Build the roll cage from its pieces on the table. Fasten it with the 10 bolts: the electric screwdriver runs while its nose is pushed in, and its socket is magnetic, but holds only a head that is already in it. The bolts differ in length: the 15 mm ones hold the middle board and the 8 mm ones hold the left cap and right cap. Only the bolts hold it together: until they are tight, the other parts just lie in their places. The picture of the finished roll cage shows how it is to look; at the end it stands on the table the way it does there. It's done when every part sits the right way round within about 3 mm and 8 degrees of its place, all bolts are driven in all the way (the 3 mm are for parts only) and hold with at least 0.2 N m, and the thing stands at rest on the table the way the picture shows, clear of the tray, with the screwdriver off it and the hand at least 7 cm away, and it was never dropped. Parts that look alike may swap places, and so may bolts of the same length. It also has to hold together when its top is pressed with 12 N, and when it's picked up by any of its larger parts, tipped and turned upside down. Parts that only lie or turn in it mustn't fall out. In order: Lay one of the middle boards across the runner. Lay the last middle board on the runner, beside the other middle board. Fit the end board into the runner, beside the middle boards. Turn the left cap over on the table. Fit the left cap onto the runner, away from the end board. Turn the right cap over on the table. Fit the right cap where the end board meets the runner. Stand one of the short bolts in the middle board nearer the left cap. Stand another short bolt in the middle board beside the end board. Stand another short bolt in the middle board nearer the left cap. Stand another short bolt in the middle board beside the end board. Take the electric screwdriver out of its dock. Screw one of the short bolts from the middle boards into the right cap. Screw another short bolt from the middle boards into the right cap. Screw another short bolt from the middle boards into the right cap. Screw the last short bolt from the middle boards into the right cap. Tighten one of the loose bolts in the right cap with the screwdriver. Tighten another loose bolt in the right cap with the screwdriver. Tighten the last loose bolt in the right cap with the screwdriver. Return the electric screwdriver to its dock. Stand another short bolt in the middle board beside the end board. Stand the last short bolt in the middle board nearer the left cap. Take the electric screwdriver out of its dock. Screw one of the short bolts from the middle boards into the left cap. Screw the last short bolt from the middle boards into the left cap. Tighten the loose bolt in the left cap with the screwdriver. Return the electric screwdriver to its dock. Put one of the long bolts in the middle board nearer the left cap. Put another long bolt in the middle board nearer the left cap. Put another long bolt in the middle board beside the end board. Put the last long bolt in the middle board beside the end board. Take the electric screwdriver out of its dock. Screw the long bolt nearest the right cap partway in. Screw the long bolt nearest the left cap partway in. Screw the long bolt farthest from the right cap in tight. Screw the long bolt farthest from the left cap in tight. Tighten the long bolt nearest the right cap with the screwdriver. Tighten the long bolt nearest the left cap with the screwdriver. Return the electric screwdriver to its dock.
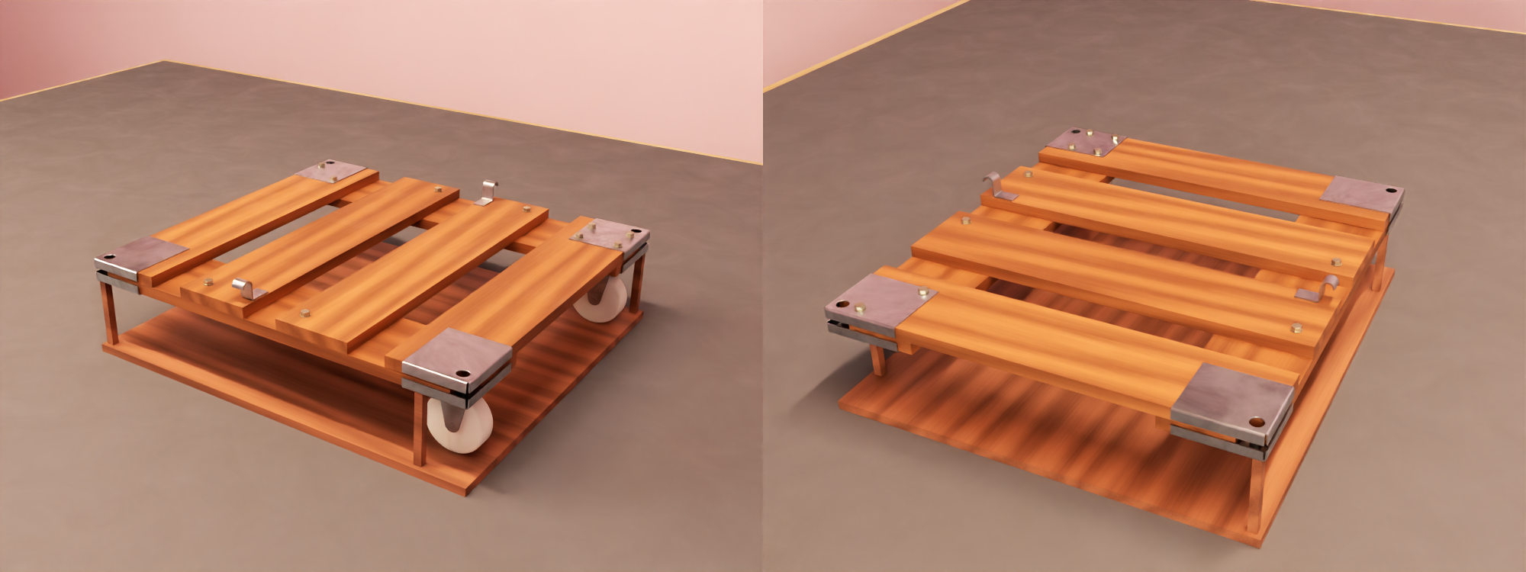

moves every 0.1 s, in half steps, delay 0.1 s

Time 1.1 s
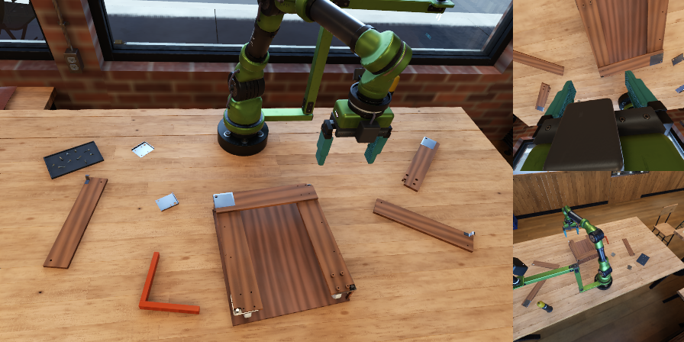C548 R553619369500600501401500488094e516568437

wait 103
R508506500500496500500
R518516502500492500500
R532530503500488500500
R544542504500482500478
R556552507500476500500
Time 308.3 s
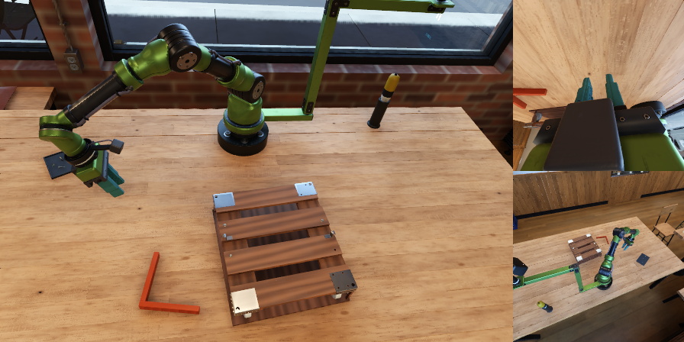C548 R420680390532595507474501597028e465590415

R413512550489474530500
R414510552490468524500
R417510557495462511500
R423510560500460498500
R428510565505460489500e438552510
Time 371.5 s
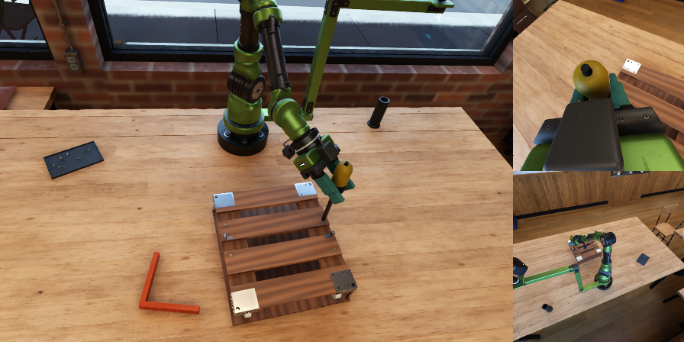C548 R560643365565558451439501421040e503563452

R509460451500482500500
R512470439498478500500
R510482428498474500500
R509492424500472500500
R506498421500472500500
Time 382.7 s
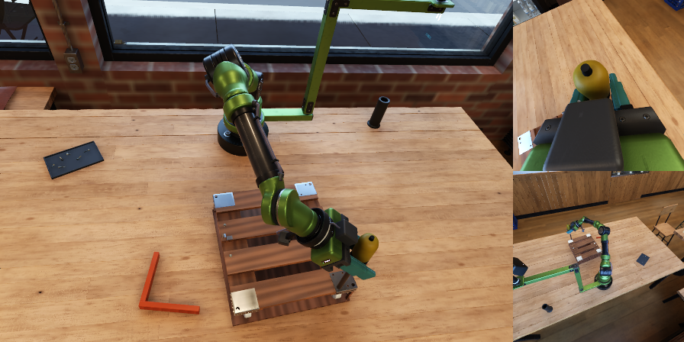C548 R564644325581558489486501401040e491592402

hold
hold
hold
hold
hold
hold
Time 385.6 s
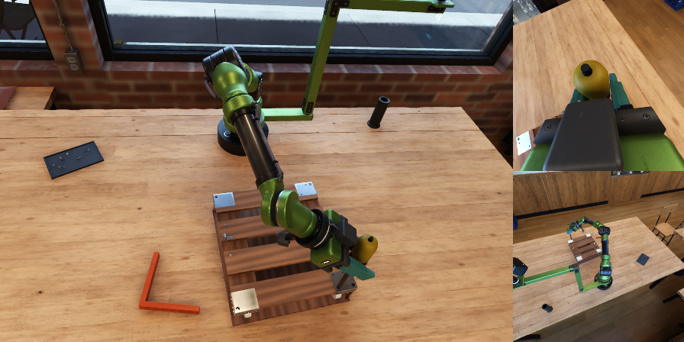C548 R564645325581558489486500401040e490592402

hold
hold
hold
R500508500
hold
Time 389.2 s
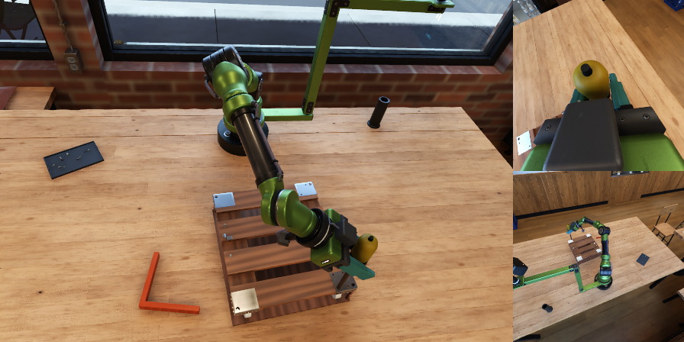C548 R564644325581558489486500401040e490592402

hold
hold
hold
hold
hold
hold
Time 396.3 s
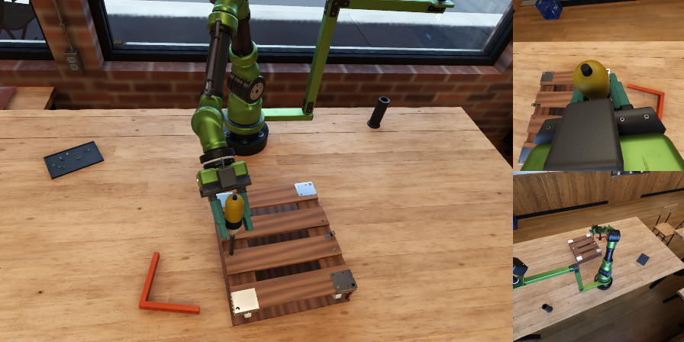C548 R501642336530558424407500463040e491565444

R499506506
R499508504
R500510502
R500510500
R500508500
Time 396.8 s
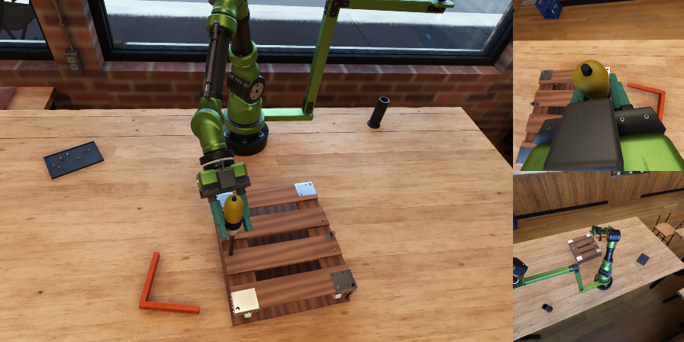C548 R500644337530557424407500463040e491565444

R500506500
R500508502
R500508500
R500508500
R500508500
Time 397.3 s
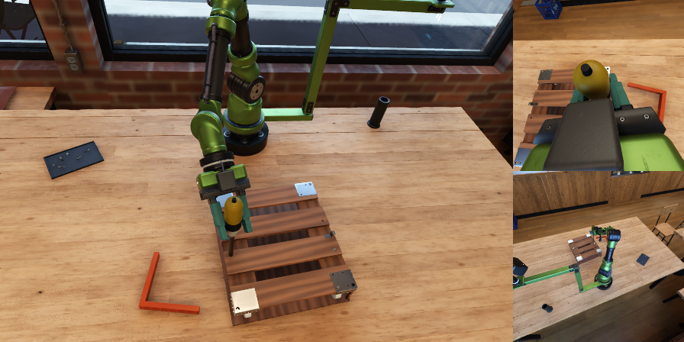C548 R501645337530557424407500463040e490566443

hold
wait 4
R500502500
R500500500
R500498500
R500500500
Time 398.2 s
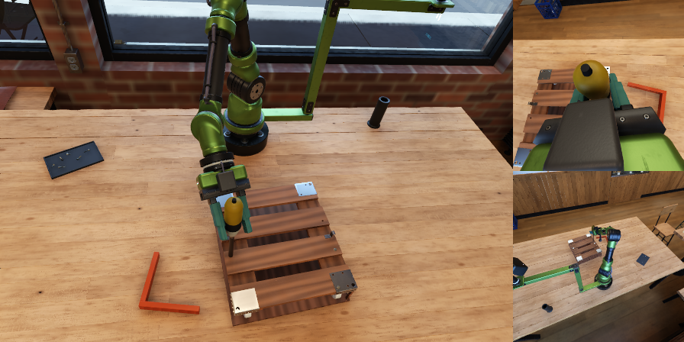C548 R501645337530557424407500463040e490566443

hold
hold
hold
hold
hold
hold
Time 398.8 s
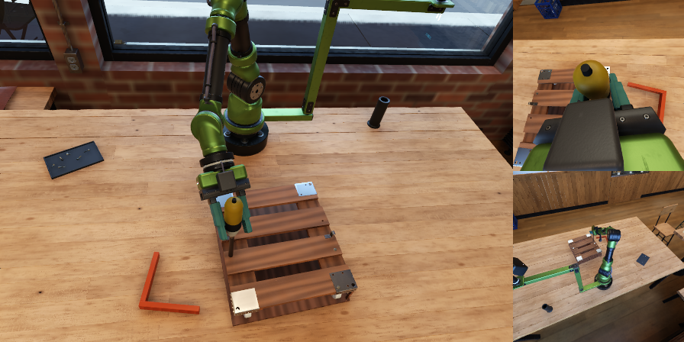C548 R500645337530557424407500463040e490566443

hold
hold
hold
hold
hold
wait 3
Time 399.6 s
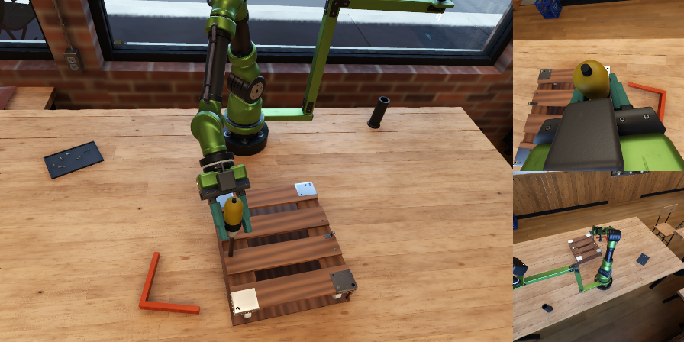C548 R500645337530558424407500463040e490566443

hold
hold
hold
hold
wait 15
R502496498
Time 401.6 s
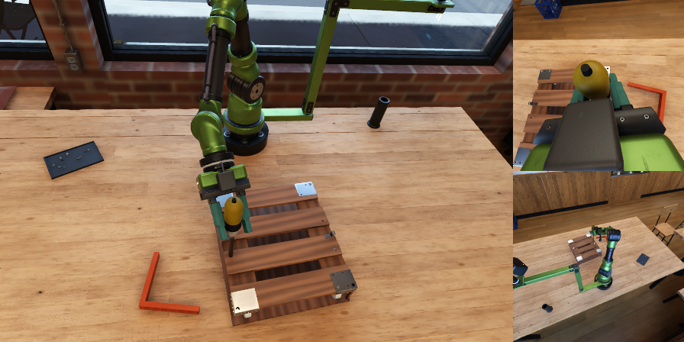C548 R500645337530557424407500463040e490566443

R504484499500498500500
R515468495500490500500
R533456491500480498500
R551456485500472498500
R568468481500464500500
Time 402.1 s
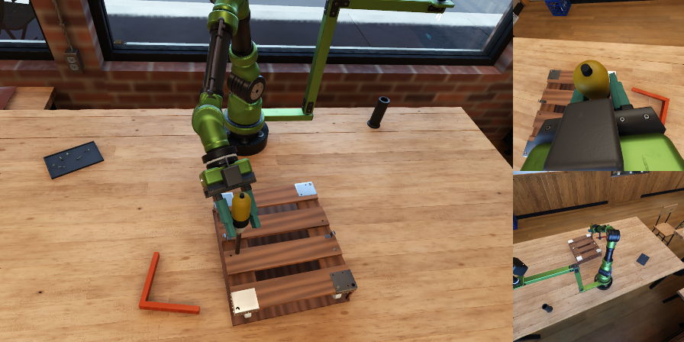C548 R506638336538558428412501453040e491565444

R581482479498456500500
R587492479498452500500
R590496482500450500500
R592498484500450500500
R589498488498452500500
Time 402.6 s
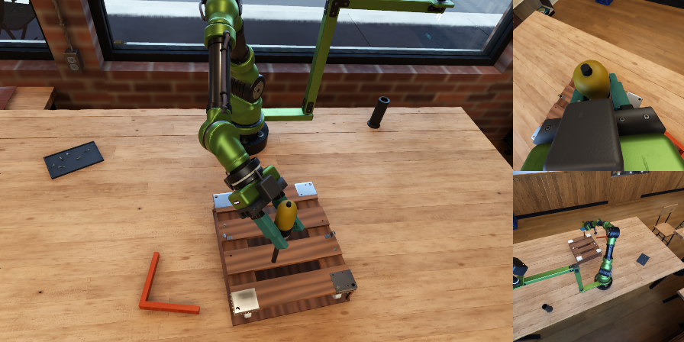C548 R528635331565558451439501421040e487570432

R591496490498452500500
R594496493500450500500
R592498492500450500500
R590502494500452498500
R585508495500456498500
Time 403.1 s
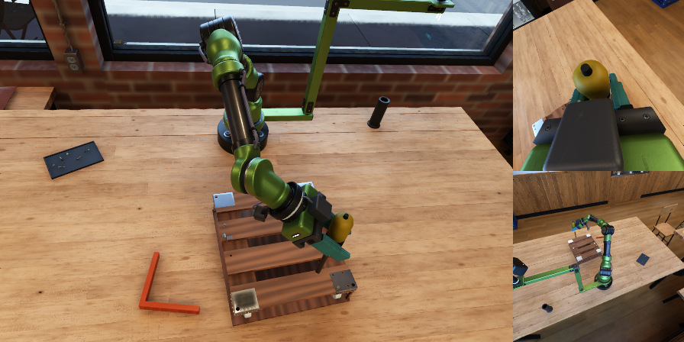C548 R553635328580558485482500402040e488582412

R577514497498462500500
R560520497498468500500
R539520499500478498500
R519514498500490498500
R508506500
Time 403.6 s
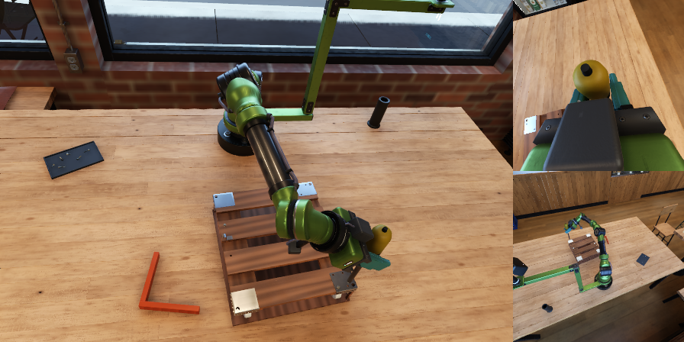C548 R569640328581557510511501401040e498598396

R502502500
hold
hold
hold
hold
hold
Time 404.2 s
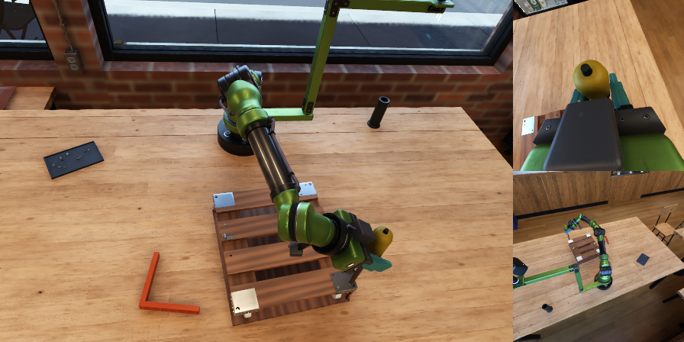C548 R570641328581557510512500401040e498599396

hold
hold
hold
hold
hold
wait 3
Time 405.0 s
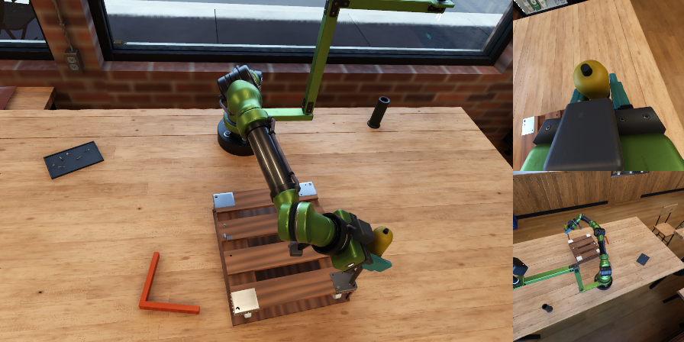C548 R570641328581557510512500401040e498599396

hold
hold
hold
hold
hold
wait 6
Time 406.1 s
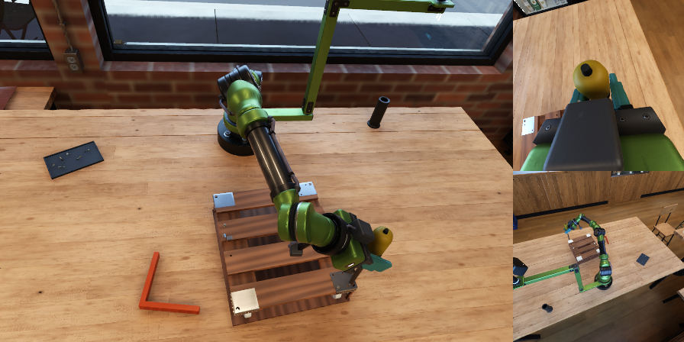C548 R570641328581557510512500401040e498599396

hold
hold
hold
hold
hold
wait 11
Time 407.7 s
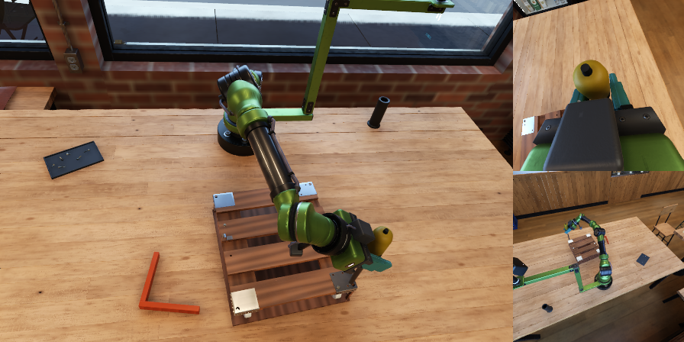C548 R570641328581557510512500401040e498599396

hold
hold
hold
hold
hold
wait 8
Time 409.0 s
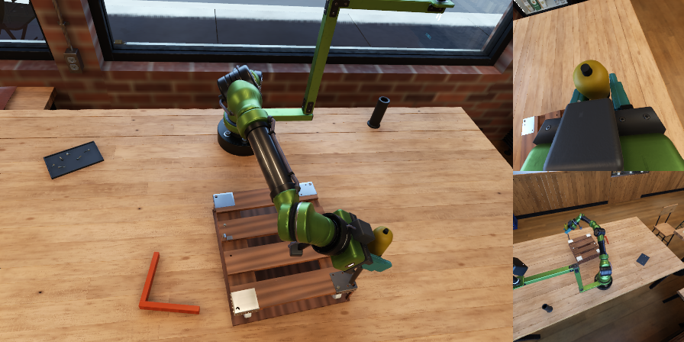C548 R570641328581557510512500401040e498599396

hold
hold
hold
hold
hold
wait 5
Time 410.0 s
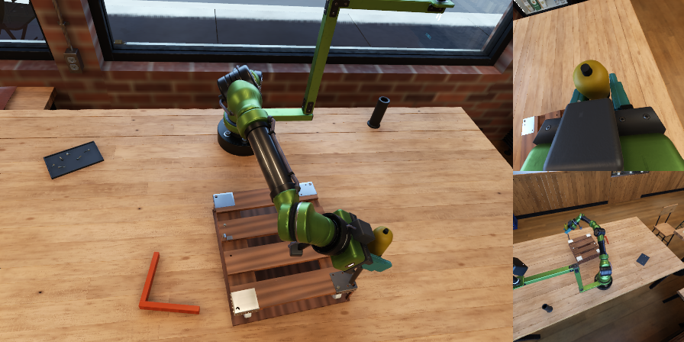C548 R570641328581557510512500401040e498599396

hold
hold
hold
hold
hold
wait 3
